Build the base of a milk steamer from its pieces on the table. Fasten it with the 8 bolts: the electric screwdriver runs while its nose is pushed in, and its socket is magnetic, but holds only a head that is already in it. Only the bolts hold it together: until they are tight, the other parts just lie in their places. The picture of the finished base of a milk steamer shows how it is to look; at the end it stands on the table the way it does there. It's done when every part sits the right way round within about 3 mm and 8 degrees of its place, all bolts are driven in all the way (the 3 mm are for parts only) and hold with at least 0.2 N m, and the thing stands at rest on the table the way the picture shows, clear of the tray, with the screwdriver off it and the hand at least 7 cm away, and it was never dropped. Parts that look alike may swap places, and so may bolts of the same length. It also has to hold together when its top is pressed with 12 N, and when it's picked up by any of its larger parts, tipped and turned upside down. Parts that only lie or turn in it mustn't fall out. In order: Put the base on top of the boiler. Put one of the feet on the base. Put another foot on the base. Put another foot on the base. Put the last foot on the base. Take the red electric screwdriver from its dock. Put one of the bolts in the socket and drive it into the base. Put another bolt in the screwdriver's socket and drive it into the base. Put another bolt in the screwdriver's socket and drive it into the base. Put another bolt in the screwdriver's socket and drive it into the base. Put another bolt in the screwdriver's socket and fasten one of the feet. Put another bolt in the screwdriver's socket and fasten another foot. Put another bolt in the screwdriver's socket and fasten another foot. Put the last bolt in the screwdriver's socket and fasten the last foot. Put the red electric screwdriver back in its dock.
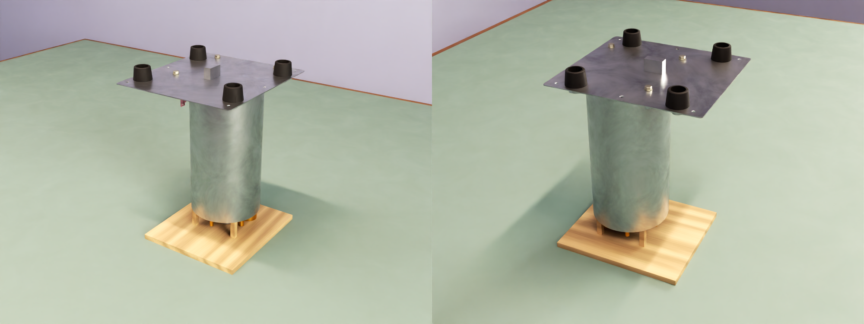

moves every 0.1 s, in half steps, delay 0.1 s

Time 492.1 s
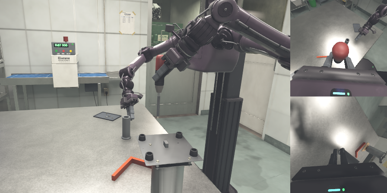C515 R487601501518575437557439445009e505520608 L516531426442573537553499585033e625507407

R465500541529544472500e491488487 L519450414498490500500
R469500544529546474500 L518458412500488500500
R467500541527548474500 L514468409500488502500e493472494
R468500539527550474500 L515484407498490501500e495466495
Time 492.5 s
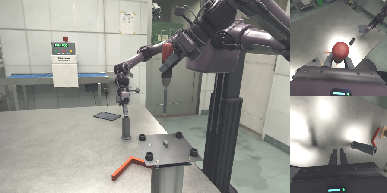C515 R479602510516584449520446418009e504518607 L520522406440573532546499589033e625501406

R468498539528550478500 L515496405498490500500
R468500539528550480500 L517502407500490500500e489468495
R467502541525552481500 L517508414500490500500
R466498539525554483500 L515512432498492500500
